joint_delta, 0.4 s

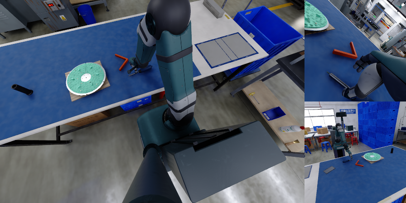R joints -12 24 131 -18 5, 537 118 67, 9 7 -99, 99 14 10, 61, tips 15 9 124, 21 86 126, 4 84 125. Torso joints 550. Base. Camera -7 155 715, 34 -12 -93, -33 -95 0

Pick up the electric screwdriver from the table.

R566494470592447497t500501500i500497500m500499500 B500500500
